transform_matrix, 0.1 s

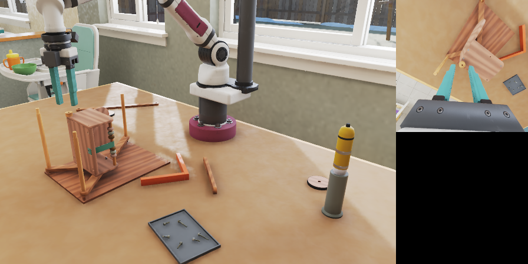R 480 -94 978, 0 -1 -100, -50 87 0, 32. Camera 865 758 1261, -66 -64 -40, -69 72 0
matrix: -0.867 -0.498 -0.002 0.480 -0.498 0.867 -0.006 -0.094 0.004 -0.004 -1.000 0.978; gripper: 0.032

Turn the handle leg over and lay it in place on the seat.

matrix: -0.872 -0.490 -0.002 0.480 -0.490 0.872 -0.006 -0.095 0.005 -0.004 -1.000 0.979
